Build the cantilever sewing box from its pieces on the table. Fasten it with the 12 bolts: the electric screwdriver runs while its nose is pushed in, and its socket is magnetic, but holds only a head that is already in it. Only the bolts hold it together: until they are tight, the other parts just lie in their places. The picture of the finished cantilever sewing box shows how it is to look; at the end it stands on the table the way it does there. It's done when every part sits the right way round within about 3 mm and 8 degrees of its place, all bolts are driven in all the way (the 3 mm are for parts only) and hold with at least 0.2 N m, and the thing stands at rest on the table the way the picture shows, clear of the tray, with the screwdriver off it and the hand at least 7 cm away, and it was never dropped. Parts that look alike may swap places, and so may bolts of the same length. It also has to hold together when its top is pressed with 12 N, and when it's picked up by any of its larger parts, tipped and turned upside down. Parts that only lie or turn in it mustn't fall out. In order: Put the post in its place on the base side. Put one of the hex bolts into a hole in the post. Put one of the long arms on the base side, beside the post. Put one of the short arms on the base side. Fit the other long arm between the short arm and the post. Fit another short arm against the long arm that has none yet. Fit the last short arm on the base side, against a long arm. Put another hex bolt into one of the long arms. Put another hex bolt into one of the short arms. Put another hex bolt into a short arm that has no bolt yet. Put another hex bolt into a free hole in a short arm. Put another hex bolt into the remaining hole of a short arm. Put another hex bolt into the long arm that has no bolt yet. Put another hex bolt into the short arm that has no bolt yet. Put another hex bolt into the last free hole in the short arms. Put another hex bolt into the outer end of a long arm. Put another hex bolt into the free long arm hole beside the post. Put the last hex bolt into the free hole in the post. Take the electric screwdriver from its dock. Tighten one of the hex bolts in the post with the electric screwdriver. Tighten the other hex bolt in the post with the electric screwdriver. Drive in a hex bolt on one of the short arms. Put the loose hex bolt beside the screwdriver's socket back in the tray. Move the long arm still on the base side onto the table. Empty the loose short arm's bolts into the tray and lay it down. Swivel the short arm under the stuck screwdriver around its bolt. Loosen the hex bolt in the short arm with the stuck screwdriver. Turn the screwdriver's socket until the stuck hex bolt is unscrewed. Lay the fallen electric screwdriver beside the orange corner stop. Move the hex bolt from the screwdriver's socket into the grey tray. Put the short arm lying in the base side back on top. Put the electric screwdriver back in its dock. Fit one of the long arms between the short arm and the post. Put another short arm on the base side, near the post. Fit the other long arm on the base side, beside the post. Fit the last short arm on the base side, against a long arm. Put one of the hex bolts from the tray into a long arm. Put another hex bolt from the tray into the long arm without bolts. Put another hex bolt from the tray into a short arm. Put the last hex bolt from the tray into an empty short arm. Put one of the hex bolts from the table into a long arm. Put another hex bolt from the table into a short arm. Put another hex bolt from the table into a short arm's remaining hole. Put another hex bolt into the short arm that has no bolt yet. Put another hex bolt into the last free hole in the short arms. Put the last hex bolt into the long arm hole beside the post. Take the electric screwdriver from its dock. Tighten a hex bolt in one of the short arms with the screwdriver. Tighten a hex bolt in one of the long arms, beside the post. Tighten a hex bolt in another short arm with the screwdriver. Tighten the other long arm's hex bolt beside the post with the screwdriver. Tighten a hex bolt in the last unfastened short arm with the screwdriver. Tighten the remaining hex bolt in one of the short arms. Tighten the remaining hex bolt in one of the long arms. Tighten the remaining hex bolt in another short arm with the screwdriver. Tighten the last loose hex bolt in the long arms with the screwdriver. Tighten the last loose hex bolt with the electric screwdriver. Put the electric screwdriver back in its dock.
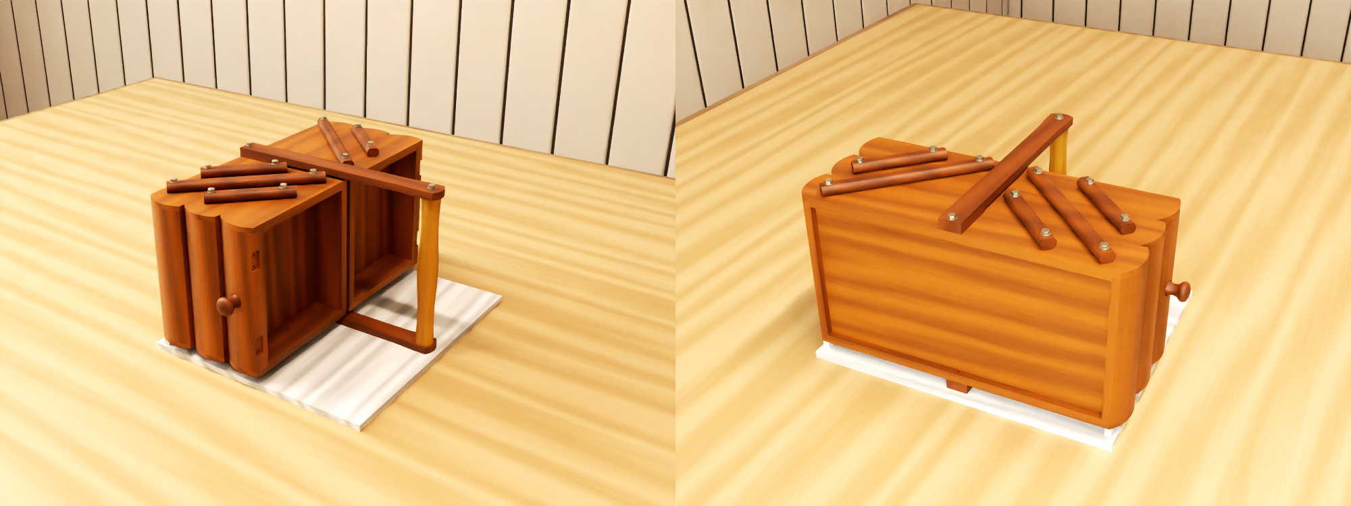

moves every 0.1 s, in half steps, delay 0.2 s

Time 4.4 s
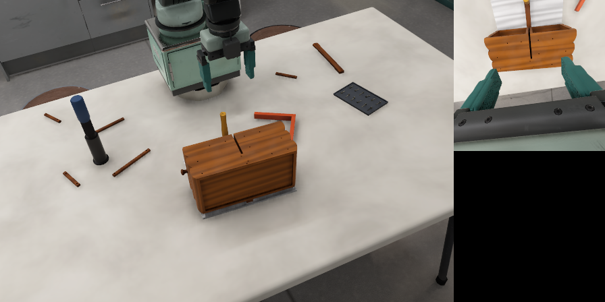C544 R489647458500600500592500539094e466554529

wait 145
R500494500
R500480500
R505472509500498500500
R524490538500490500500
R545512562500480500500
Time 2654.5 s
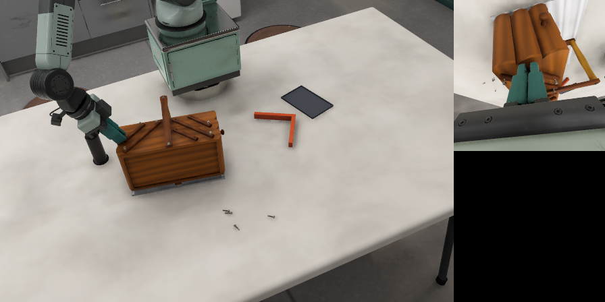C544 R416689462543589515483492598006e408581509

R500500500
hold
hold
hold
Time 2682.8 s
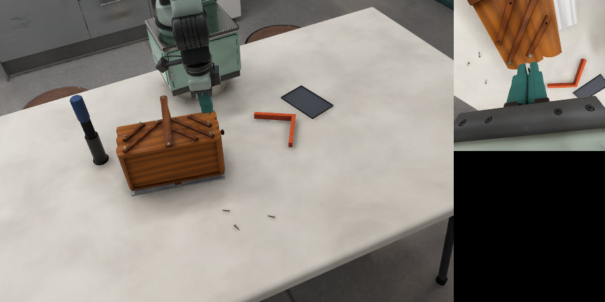C544 R470676473514599507505492600006e452557522

R455516534494534464500e417502514
R467518526494526473500
R483520514
R496520504
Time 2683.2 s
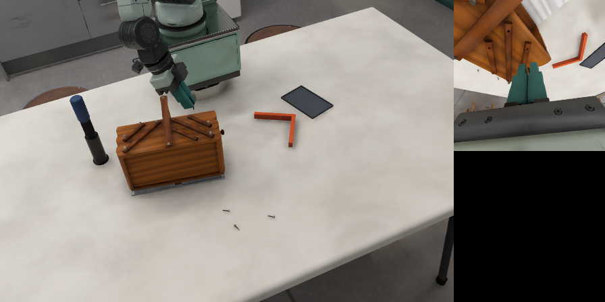C544 R459680480543590496531490594006e433557525

R500512500500500500500
hold
R500500500
hold
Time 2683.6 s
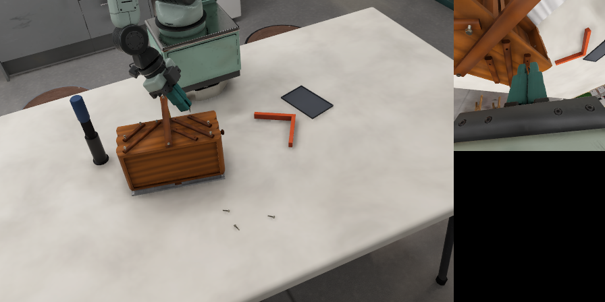C544 R458683481546588493534489593006e430558523

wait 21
R497498500
R492494500
R487492498
R489492497501500499500
R490494498
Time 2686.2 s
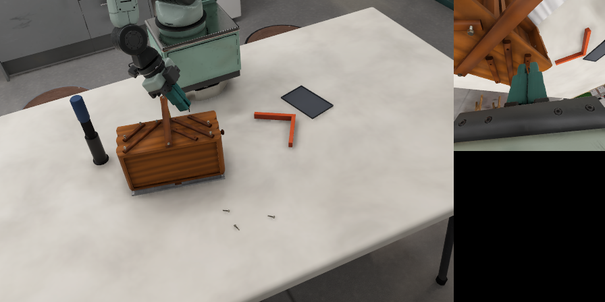C544 R457682481546588493534489594006e430558524

R494498500
hold
hold
hold
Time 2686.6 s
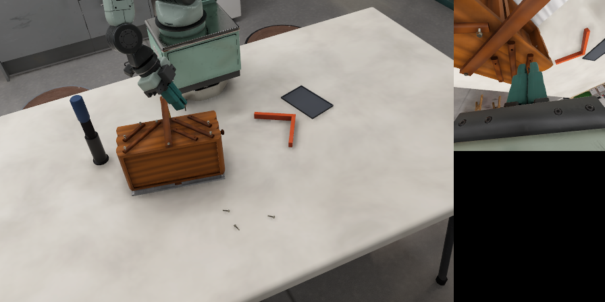C544 R455681481547588494534489593006e430558524

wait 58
R500490500
R501476499
R506480500500512500500
R514494503500530500500
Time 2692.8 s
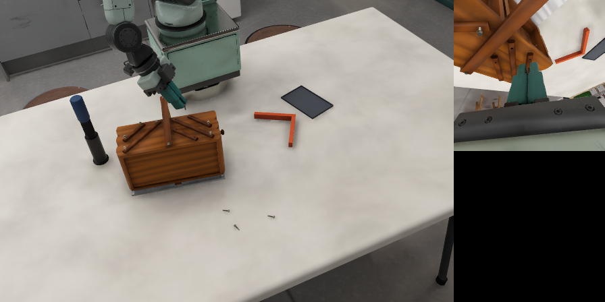C544 R455678481547588494534489593006e431556526

R515508505500536500500
R513518505500530500500
R507520502500518500500
R503518500500508500500
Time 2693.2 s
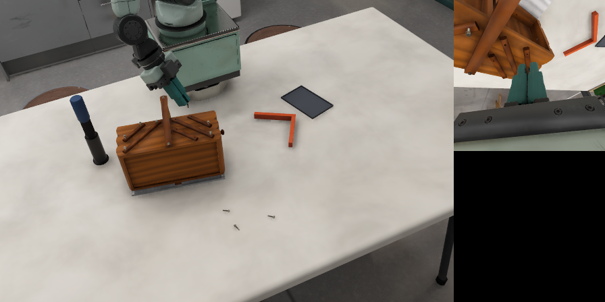C544 R458680482544588484554489583006e432555528

R500512500
hold
hold
hold
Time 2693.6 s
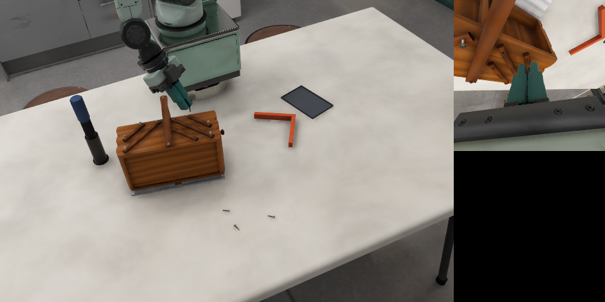C544 R458682482543588482557489582006e430557527

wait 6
R500502500
R501504501
R501508501
R500512500
R500512500
R500510500499500501500
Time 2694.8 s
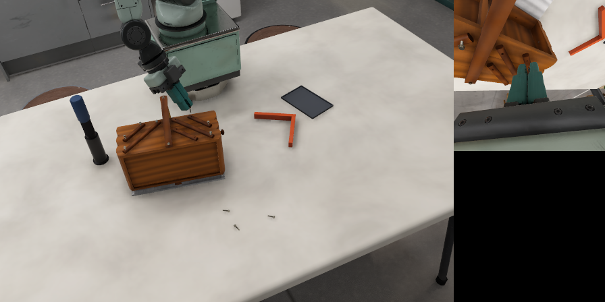C544 R459684482543588482557489582006e429558525

R500510500
R500508500
R500506500
R500504500
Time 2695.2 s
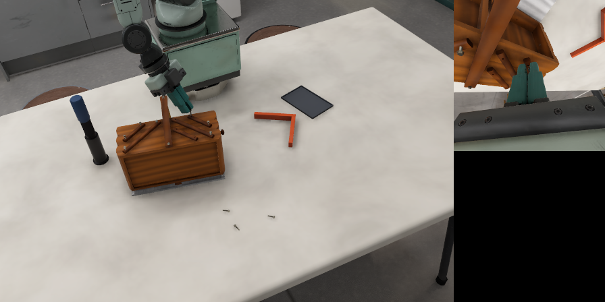C544 R459686482543588482557489582006e427559524

R500504500
R500504500
R500504500
R500504500
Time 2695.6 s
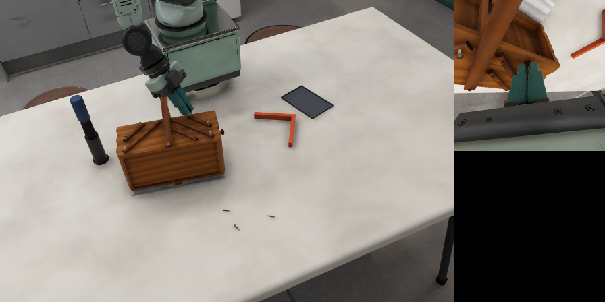C544 R459687482543588482557489582006e426560523

R500506500
hold
R499504499
R499504499
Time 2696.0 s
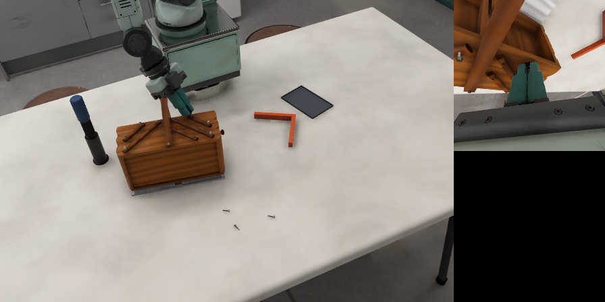C544 R459688482543588482557489582006e425561522

R500504500
R500504500
R500504500
R500504500
